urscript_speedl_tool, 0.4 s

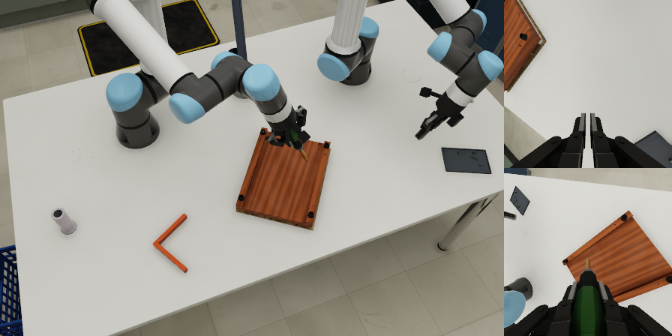R 114 976 748, 35 93 14, -72 36 -60, 28. L 544 1105 865, -39 91 -14, 72 40 57, 6. Camera 1228, 0 83 55, 100 0 0

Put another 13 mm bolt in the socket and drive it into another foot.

speedl(in_tool([-0.018, 0.144, -0.079, -0.45, -0.12, 0.41]), a=5) # right
rq_move(255) # right
speedl(in_tool([-0.065, 0.061, -0.030, -0.23, 0.00, 1.38]), a=5) # left
rq_move(231) # left
